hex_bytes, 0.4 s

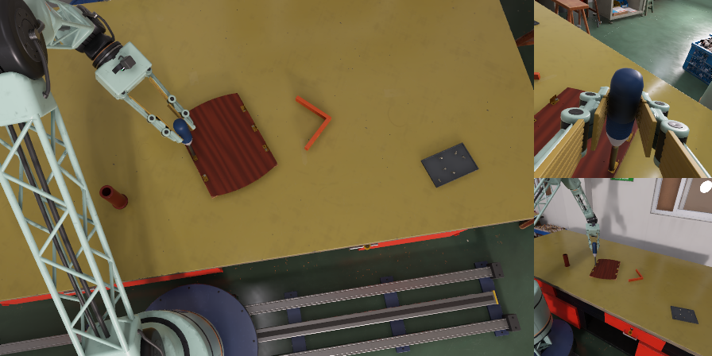R -236 1034 459, 66 47 -58, -66 -1 -76, 35. Base. Camera 1235, -1 95 30, 100 1 0

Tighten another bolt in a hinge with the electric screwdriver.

800800800800800800DA1800800800
